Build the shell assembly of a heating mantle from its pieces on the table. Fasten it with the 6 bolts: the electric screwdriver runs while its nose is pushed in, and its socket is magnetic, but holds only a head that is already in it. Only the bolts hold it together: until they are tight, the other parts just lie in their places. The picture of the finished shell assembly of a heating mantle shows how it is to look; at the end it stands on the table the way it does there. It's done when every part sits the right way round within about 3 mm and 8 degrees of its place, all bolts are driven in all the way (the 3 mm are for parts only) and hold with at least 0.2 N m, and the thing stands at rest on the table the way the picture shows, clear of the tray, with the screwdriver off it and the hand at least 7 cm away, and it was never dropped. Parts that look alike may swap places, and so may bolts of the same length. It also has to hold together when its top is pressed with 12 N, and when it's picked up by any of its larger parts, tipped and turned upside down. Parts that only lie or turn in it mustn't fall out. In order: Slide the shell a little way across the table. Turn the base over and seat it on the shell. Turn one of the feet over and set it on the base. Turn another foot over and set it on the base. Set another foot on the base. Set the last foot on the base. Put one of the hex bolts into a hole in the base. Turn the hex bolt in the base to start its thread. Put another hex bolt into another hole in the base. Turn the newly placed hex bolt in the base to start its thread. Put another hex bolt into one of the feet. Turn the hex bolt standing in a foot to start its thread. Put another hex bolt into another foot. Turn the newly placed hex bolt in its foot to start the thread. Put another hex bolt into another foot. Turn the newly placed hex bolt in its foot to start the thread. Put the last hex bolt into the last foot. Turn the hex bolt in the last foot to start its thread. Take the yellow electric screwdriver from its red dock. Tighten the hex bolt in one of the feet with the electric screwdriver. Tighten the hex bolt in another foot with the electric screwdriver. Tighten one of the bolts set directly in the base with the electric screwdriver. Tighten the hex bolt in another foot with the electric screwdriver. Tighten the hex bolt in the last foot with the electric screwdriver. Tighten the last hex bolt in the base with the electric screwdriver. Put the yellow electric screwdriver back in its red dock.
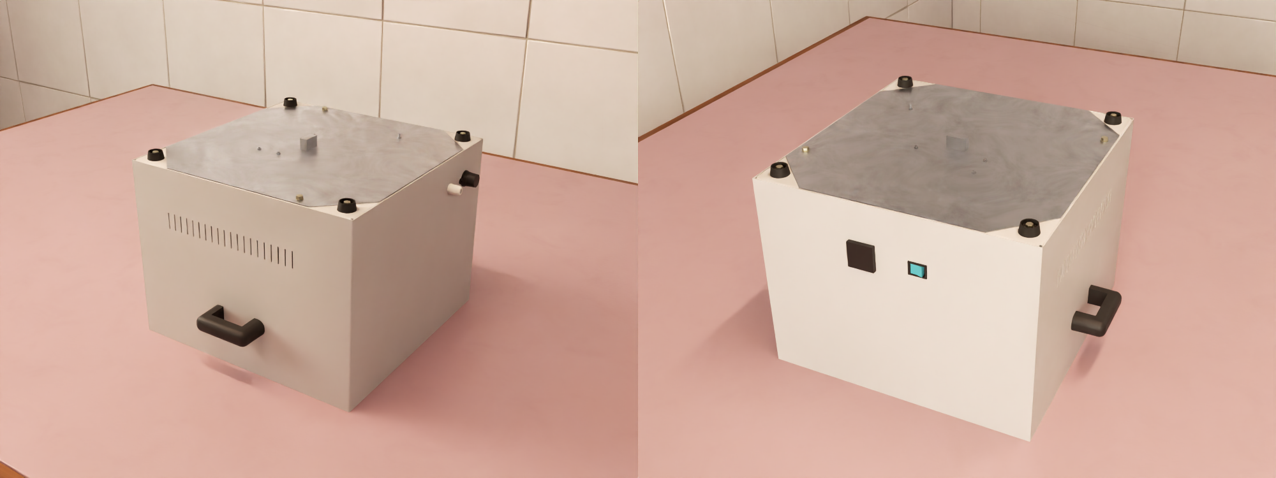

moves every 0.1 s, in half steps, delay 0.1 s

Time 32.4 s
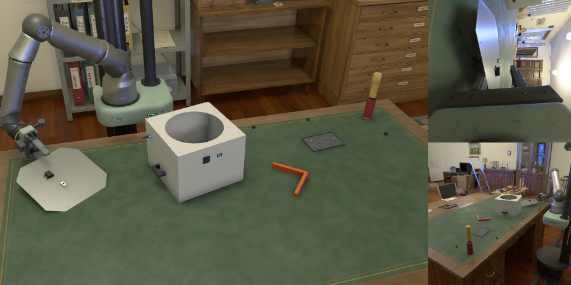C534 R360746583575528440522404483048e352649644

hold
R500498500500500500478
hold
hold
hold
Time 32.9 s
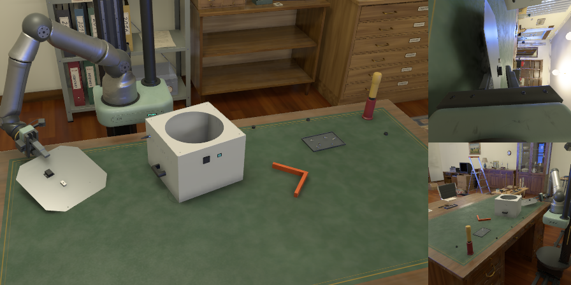C534 R360745583575528440522404483026e352649644

R500500500500500500483
R500498500
R500498500500500500491
hold
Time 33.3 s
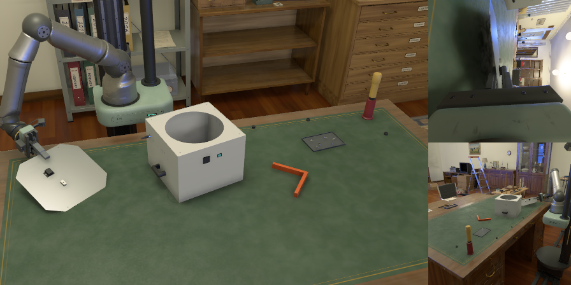C534 R360745583575528440522404483000e352649644

hold
hold
hold
hold
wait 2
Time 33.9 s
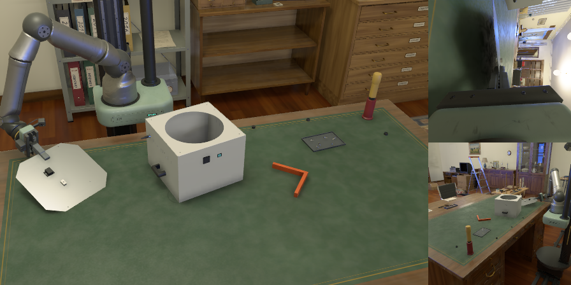C534 R360745583575529440522404482000e352649644

hold
Re478500521
hold
hold
hold
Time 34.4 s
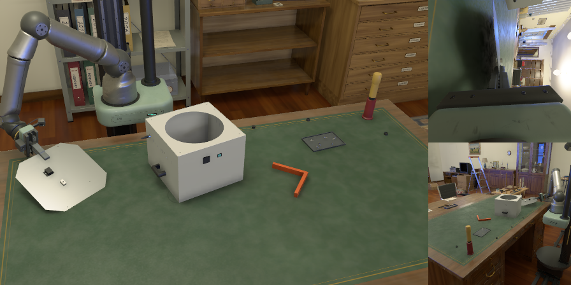C534 R360745583574529440522404482000e350649646

hold
hold
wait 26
R500494500
R500484500
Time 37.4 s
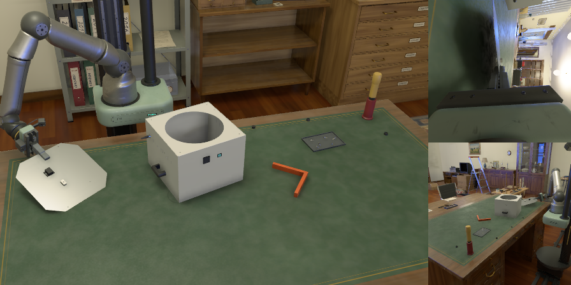C534 R360745583574529440522404482000e350649646

R500470500499500498500
R500454500500502500500
R503438500501502502500
R507422505508506506500
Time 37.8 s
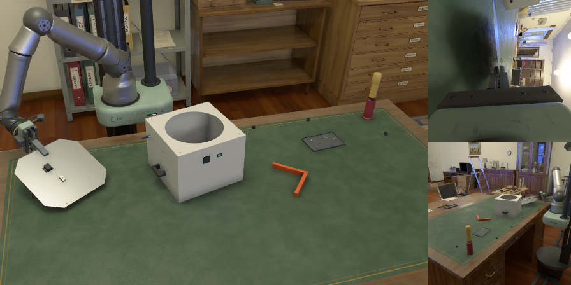C534 R360739582574530440523404481000e353644649

R509410508516510513500
R513410510521514516500
R514418507526516515500
R515426508527516514500
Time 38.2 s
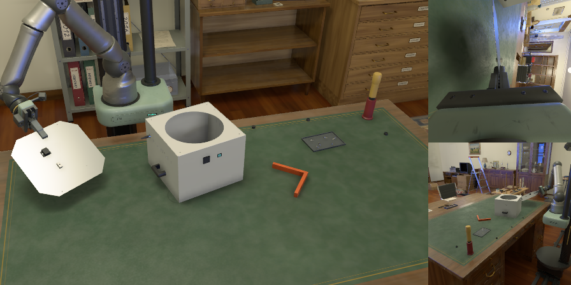C534 R362721584566544439530410468000e369627660

R516434507526516512500
R518438509526516510500
R518442509528518508500
R518446506528518508500
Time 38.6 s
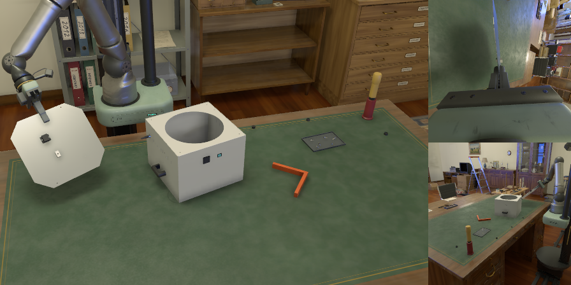C534 R366707586552565444534424444000e387617673

R519448505528518505500
R519452505528520503500
R521454503528520503500
R523456502527520501500
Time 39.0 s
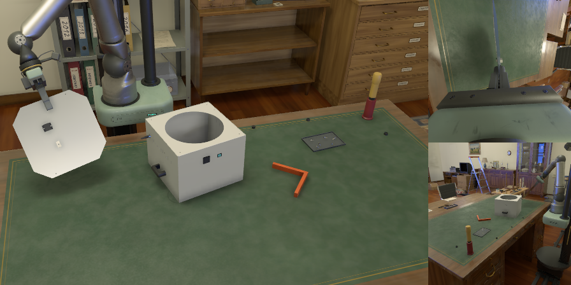C534 R370696587540580455529443423000e395613682

R523460502527520498500
R524462504529520497500
R524464504529522497500
R522466505527522495500
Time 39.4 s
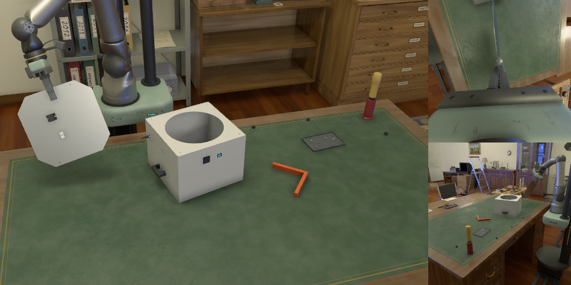C534 R375687588534589470516463408000e398613683

R521468503527522495500
R523472502526522494500
R525472502526522494500
R524472504528522493500
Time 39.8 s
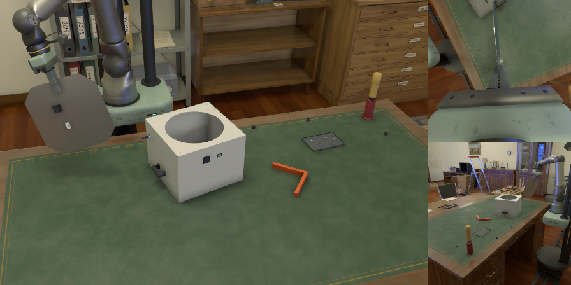C534 R380680589533593486499485401000e398614679

R523472502526522491500
R524474501525522490500
R527476501525524490500
R527478501525524490500
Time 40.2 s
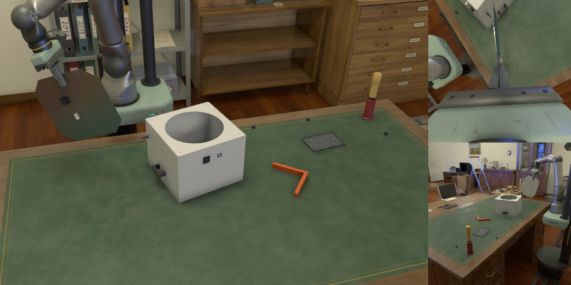C534 R385675589537593500482507402000e397615674

R527480501525522490500
R528482500527522488500
R531484500525524487500
R534484500524524485500
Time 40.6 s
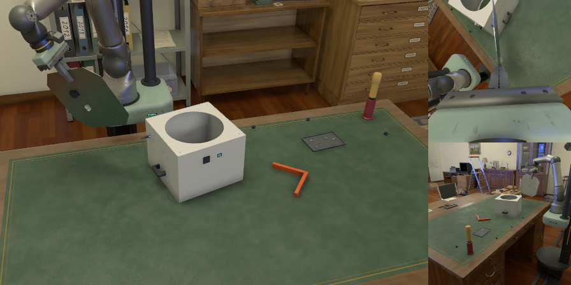C534 R392670589547587513464532412000e396617667

R536484499524524485500
R537488498524522485500
R537492498524522485500
R537494498526522484500
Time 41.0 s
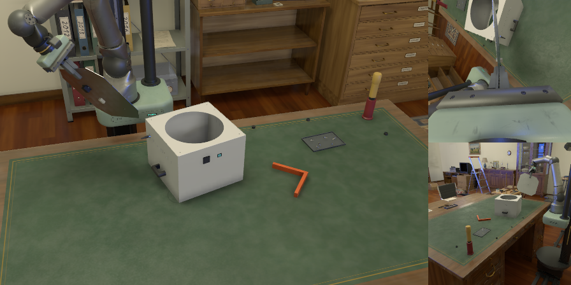C534 R401668589559579519454551427000e396618663

R539494496524522482500
R540496495523522481500
R542502494523522481500
R545506491523522481500
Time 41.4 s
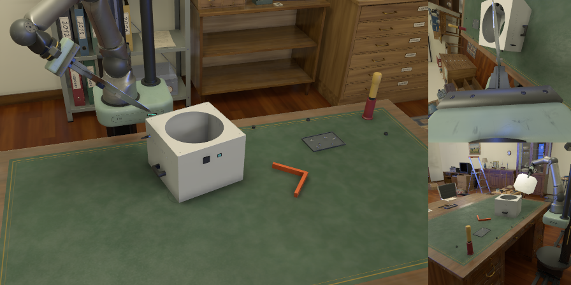C534 R409667588572566521451570447000e396619661

R549510490525520480500
R554514489523520478500
R558522488522518476500
R564530489522516474500
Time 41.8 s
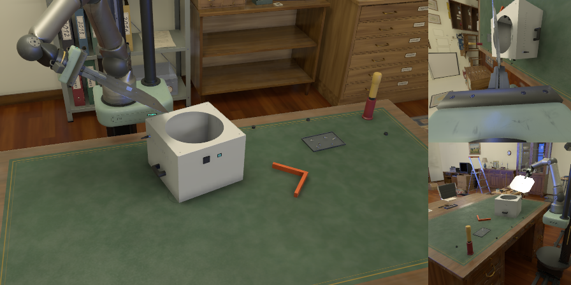C534 R419670586583553519455583466000e396620660

R570538484522514474500
R574544480519512473500
R579552479518508475500
R576560479515504474500
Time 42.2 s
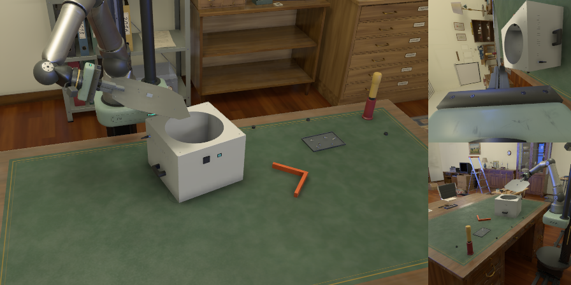C534 R435678583593532515470594485000e397622654

R574566480512502477500
R567564478510500481500
R559558480507496484500
R541544484503496487500
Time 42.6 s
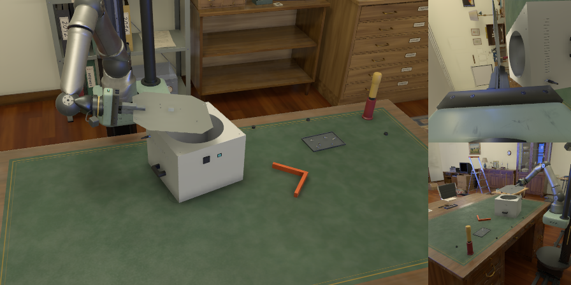C534 R453694577598514516486599496000e400633638

R526528494502496490500
R512512498
hold
hold
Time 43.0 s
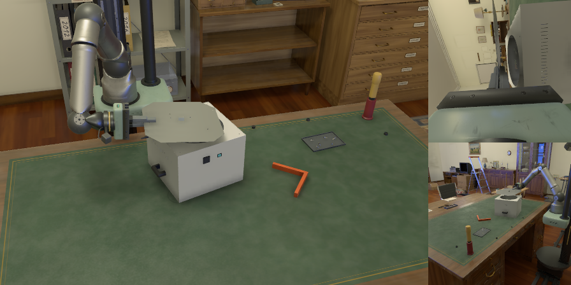C534 R458700575598509518491600497000e400636634

R500498500
hold
R500498500503500497500
hold
hold
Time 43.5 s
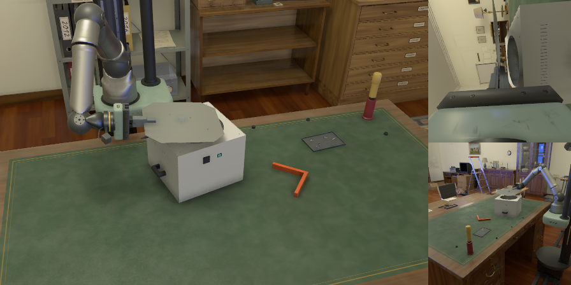C534 R458700575598510518491600497000e400636634

hold
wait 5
R500506503
R501520504
R501530504
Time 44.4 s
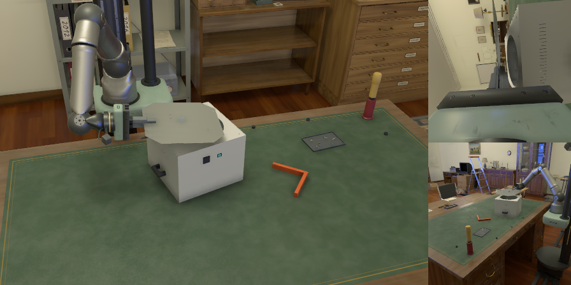C534 R458702576598510518491600498000e400637633

R501530504
R501524504
R501518502
R500514500
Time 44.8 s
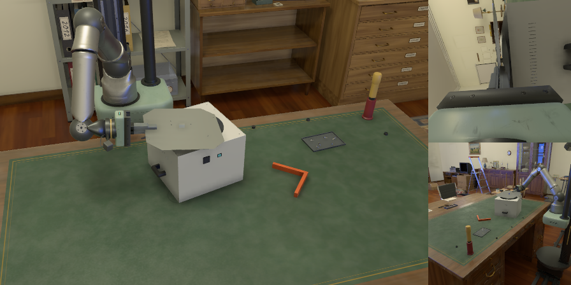C534 R458708576598509518491600498000e400639631

R500512500
R500508500
hold
hold
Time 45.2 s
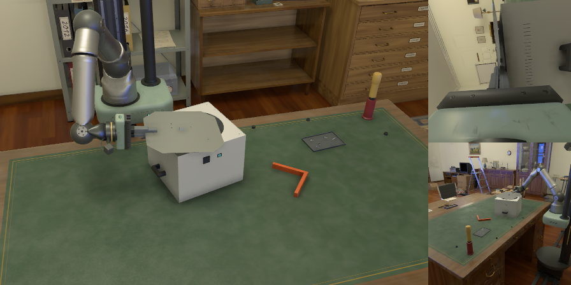C534 R458710576598509518491600498000e400641629

hold
hold
Re484500503
R500500500500502500514
R500500500500500500509
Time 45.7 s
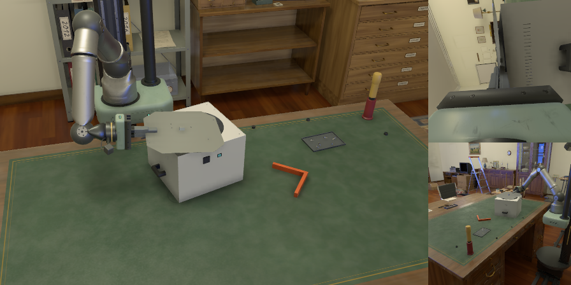C534 R458710576598509518491600498000e399641629

R500500500500500500500
hold
R498498501500500500511
hold
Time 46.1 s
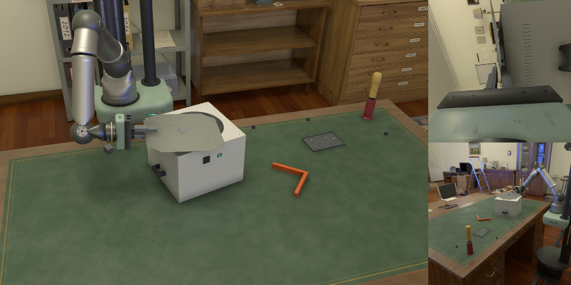C534 R458710576598509517491600498012e399641629

hold
R500500500
R500500500500500500512
hold
hold
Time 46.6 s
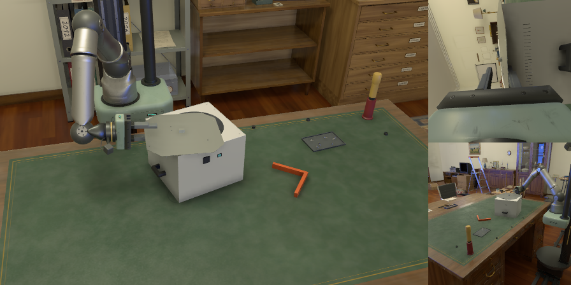C534 R458710576598509518491600497033e399641629

hold
R500500500500500500510
hold
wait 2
R500500500500500500508
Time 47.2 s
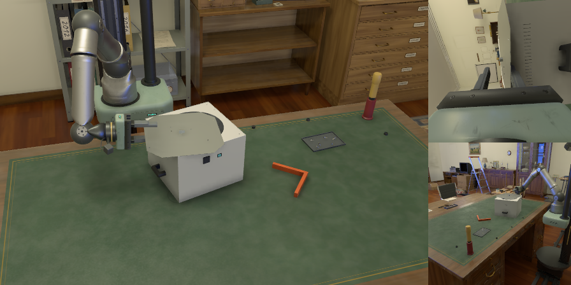C534 R458710576598509518491600497043e399641629

hold
R494498499
R482496497
R465496493
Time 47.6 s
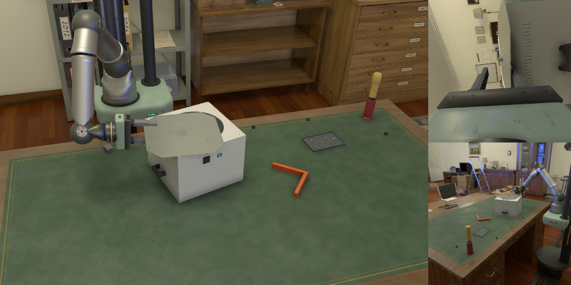C534 R457710576598509518491600497051e398641629

R453496490
R451496491
R461496494
R475498495
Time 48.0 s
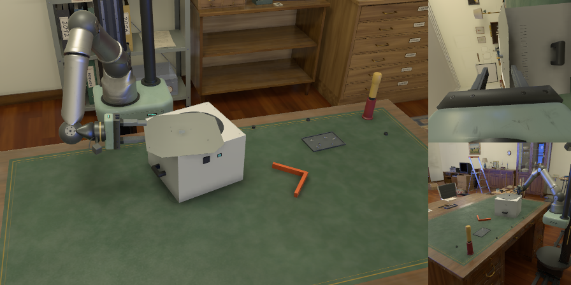C534 R448709574598509517491600497051e395641629

R489498496
hold
hold
hold
Re477502504
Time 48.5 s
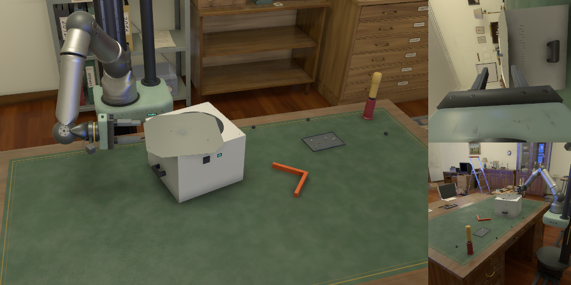C534 R445709574598509518491600497051e394642629

hold
hold
hold
hold
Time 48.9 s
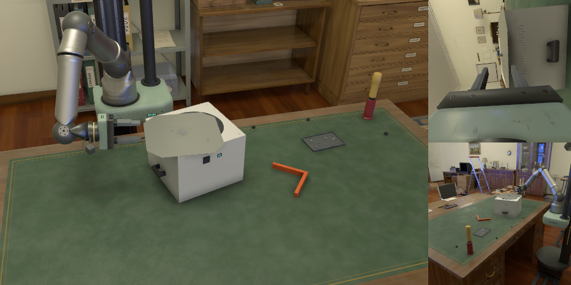C534 R445709574598509518491600497051e391642629

hold
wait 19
R500500500500498503479
R500496500499494508500
R501492502497486515500
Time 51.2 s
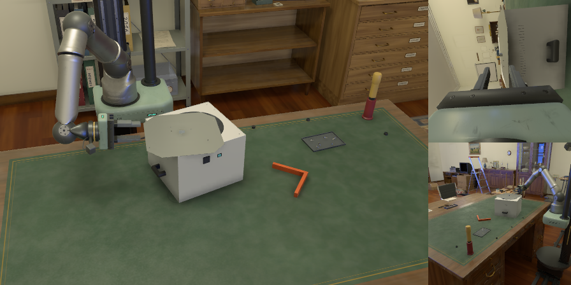C534 R445709574598511519490599497031e391642629

R503486500492476525500
R504482499488468533500
R507480502484462537500
R508480501482460538500
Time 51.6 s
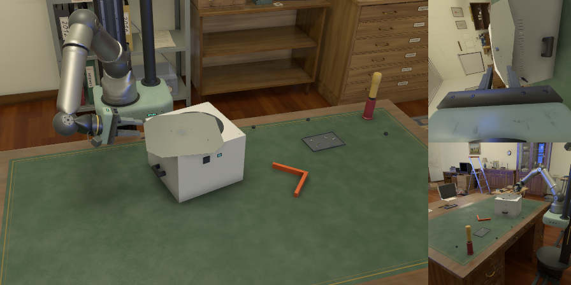C534 R446705574588532536471595486030e396640630

R513482503478460536500
R517484504474458535500
R521484506473458533500
R526486507470458530500
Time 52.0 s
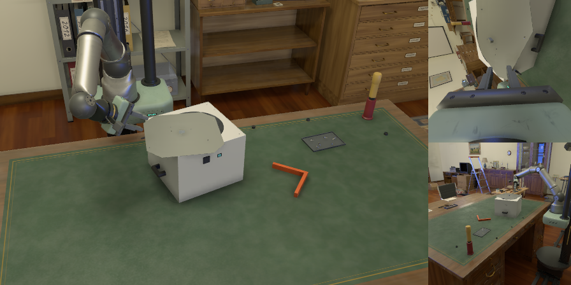C534 R449701574560561551455579459030e406640630

R530490508468458527500
R535494510468458524500
R540496508467456520500
R546498509464456517500
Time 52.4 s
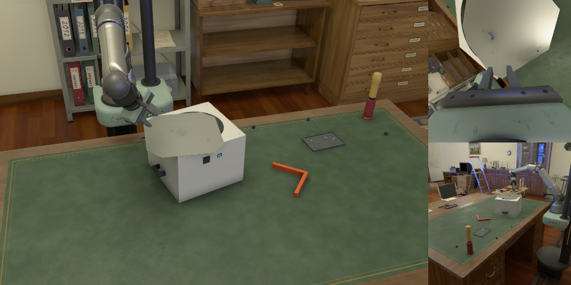C534 R456699576529583548460556428030e416637634

R549504512463456515500
R550506513462454511500
R554508512462454508500
R557508512463456505500
